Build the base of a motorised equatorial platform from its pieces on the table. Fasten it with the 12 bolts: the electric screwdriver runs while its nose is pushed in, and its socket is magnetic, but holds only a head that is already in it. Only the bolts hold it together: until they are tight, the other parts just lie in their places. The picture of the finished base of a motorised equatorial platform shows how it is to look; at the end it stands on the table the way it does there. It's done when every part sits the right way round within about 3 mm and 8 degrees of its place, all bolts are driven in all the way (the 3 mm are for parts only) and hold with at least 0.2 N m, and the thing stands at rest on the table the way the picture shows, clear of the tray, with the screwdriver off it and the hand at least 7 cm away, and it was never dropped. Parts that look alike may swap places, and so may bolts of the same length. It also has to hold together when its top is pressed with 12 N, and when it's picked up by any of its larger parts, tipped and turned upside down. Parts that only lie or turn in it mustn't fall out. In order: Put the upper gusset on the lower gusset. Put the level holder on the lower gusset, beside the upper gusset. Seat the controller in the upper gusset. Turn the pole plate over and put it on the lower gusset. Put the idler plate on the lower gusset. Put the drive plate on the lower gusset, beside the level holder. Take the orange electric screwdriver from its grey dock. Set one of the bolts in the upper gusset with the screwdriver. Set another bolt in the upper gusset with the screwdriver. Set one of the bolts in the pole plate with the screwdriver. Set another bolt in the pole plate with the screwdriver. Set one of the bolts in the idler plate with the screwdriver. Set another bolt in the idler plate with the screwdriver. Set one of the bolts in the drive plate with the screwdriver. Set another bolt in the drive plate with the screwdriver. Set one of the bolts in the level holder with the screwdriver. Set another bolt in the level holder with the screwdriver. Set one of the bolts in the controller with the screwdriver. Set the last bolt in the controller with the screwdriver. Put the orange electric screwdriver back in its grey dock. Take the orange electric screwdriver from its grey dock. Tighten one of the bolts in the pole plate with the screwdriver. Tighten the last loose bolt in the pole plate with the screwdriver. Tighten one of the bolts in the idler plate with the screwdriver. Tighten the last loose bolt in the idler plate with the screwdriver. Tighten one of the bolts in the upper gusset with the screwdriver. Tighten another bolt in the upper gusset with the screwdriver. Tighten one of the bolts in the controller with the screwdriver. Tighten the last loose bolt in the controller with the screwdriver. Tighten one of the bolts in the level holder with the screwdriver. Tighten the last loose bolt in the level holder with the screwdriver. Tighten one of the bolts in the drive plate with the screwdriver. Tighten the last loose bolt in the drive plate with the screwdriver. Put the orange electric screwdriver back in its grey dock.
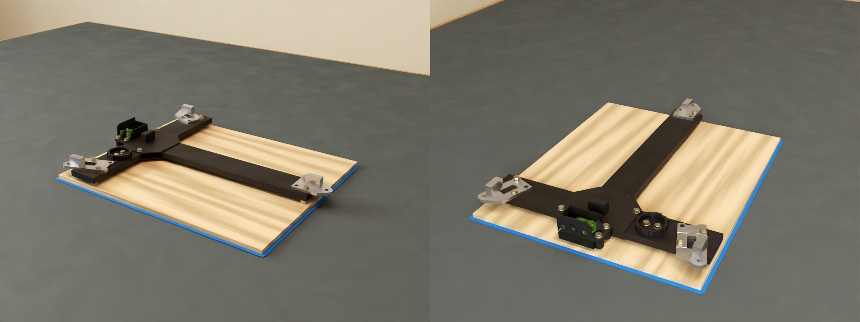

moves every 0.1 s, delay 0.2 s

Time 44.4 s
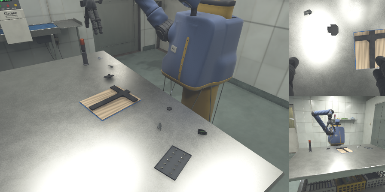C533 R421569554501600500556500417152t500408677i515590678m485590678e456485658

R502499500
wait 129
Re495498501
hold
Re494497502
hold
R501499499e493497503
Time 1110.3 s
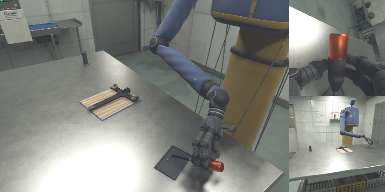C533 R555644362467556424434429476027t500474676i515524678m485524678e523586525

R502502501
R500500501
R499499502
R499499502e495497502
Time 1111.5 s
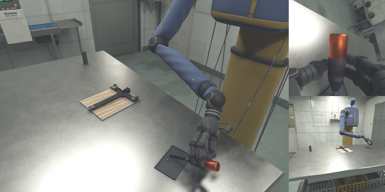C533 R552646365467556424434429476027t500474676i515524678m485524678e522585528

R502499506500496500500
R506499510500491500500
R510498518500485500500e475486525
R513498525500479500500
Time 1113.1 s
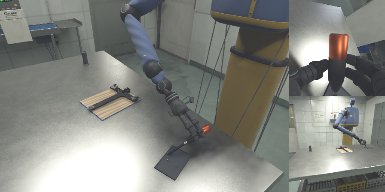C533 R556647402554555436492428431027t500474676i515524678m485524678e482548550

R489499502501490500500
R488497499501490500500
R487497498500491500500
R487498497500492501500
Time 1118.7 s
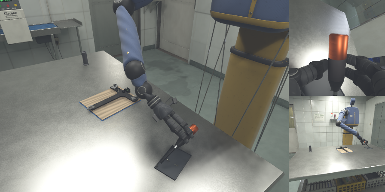C533 R543642394566556450507429430027t500474676i515524678m485524678e474535532

R501498500
hold
R501498500
hold
hold
hold
hold
hold
hold
hold
hold
hold
hold
hold
hold
hold
hold
hold
hold
Ri500485495
hold
hold
hold
hold
hold
hold
hold
hold
hold
hold
hold
hold
hold
hold
hold
hold
hold
hold
hold
hold
hold
hold
hold
hold
hold
hold
hold
hold
Rm500485495
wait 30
R501497500
R501494500
R501491501
R500488502500498501500
R497487503500496501500
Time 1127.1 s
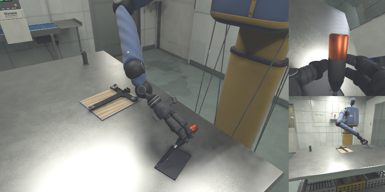C533 R543641394566556450507429430027t500474676i515524678m485524678e474535532

R493489506500493502500
R490493509501490502500
R488497510501486502500
R486502511501484502500
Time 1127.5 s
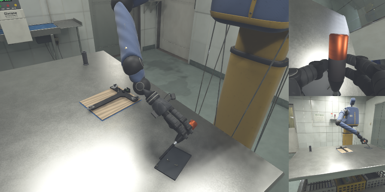C533 R540637397569557455514429431027t500474676i515524678m485524678e471529530

R485504511501483501500e496477464
R485504512501483501500
R485504512500483500500
R485503512500484499500
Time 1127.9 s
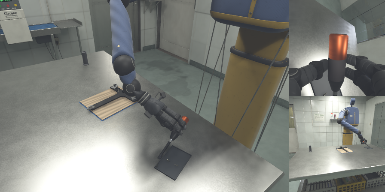C533 R534638402576559472531430436027t500474676i515524678m485524678e469519517

R486502509501486499500
R488502506501489499500
R493501504500492499500
R497499503500495500500
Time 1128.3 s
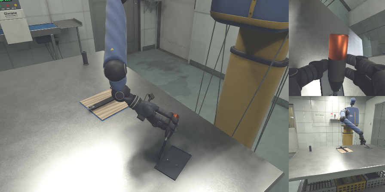C533 R527640408581557489543429444027t500474676i515524678m485524678e470514503

R499499501
hold
hold
hold
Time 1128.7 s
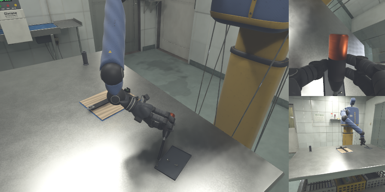C533 R525641409582557494545428447027t500474676i515524678m485524678e471512499

hold
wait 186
R501496500
R502492501
R501489501499499501500
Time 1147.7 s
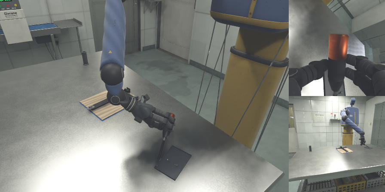C533 R525641409582557494545429447027t500474676i515524678m485524678e471512499

R501488501499498503500
R500487500498497506500
R499487500496495508500
R496490500495493511500e496475492
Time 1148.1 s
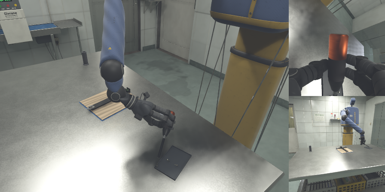C533 R525637409580559495549429449027t500474676i515524678m485524678e469507501

R495495500494492513500
R494497499494491515500
R494499501494490516500
R494499500494489516500
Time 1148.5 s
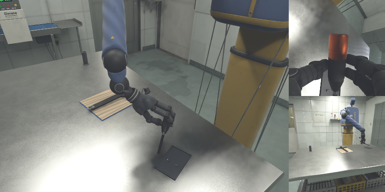C533 R523635409571570497563434458027t500474676i515524678m485524678e467499499

R494499501495488516500
R494499501496488516500e502483485
R494500501496489516500e503490489
R495500501497488515500e504492487
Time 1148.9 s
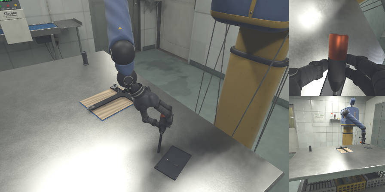C533 R520636409553585500582448476027t500474676i515524678m485524678e467489494

R494499501498487515500e505496487
R494501501499487516500
R495500500499487516500
R496501500500487515500e510492477
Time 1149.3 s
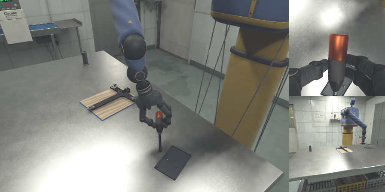C533 R516637410532595504595468494027t500474676i515524678m485524678e468485490

R495500500500487515500e508504484
R494501501501487515500e507514489
R494501501502487515500e509515486
R494501500503487515500e512515482
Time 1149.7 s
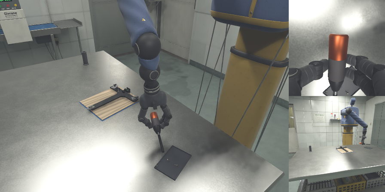C533 R512638410509599507599490514027t500474676i515524678m485524678e472482482

R495501500504487515500e514514480
R496501500505487515500
R496501500505487515500
R496502500505487514500
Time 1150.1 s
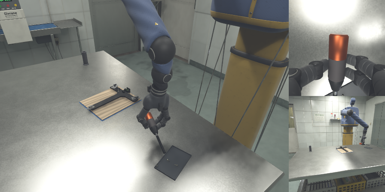C533 R507639411483598511593512536027t500475676i515524678m485524678e478488472

R495502500506488514500
R496501500506490513500
R498500500505492511500t500520492
R500499500504494508500
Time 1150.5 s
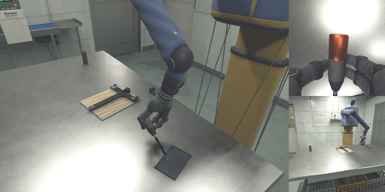C533 R504641411461591513580526554027t500475676i515524678m485524678e487488458

R501499500502496505500
hold
R501499500501500501500
hold
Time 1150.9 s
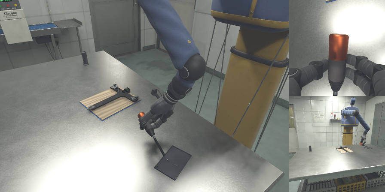C533 R503641411452587513572531561027t500475676i515524678m485524678e492489453

hold
hold
hold
hold
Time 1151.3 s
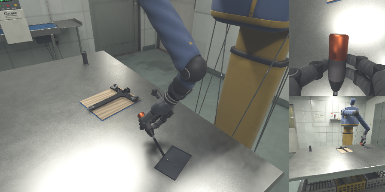C533 R503641411451586514572531562027t500475676i515524678m485524678e492490453

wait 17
R502498500
R505502500498500499500
R507505500
R506506500
R505506499
R504505499
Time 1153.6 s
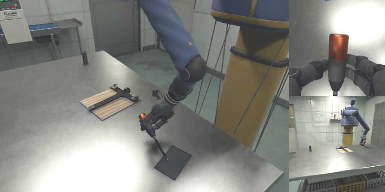C533 R505643411452587513573531561027t500475676i515524678m485524678e492492453

R504502499m500484494
hold
R503498498
R503498498
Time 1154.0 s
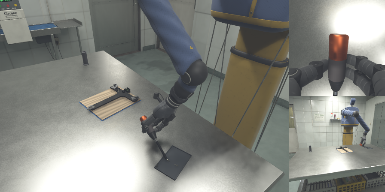C533 R506646411452587513573531561027t500475676i515524678m485524678e493493452

R503498498
R503498497
R503498496
R503498496
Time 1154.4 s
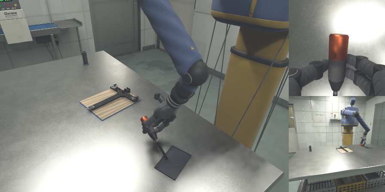C533 R506646410452587513573531561027t500475676i515524678m485524678e494494452

R504498495
R505498494
R506497492
R506497490
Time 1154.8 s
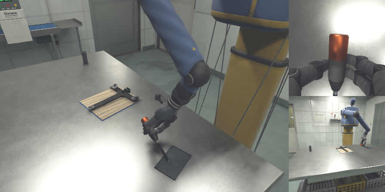C533 R507646408452587513573531561027t500475676i515524678m485524678e495494451

R506498489
R506498489
R507498489e507501492
R507498489
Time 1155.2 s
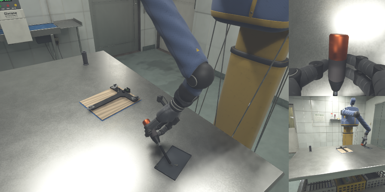C533 R509646404452587513573531561027t500475676i515524678m485524678e497495448

R504498487499497500500
R495498484499489500500
R489500483500483500500e493500508
R490500485500484500500t500520493e489506513
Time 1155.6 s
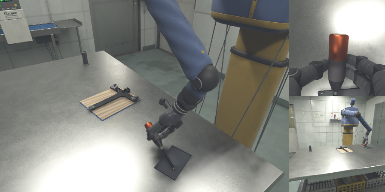C533 R511646399452587511572531562027t500475676i515524678m485524678e500495445

R495500489499489500500
R501499494
R506497499500501500500
R513498506500508500500
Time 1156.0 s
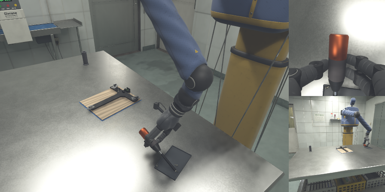C533 R507647392451587501556531576027t500475676i515524678m485524678e497495448

R519498513500515500500
R526499516500522500500e515513489
R531498515500527501500
R532498511500527501500e522512484
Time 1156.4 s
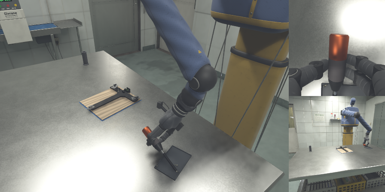C533 R512646396452587508568531566027t500475676i515524678m485524678e501499446

R530499507501526500500e522506482
R531498503501527499500e524501480
R532498501501528500500
R530497496500526500500e520507487
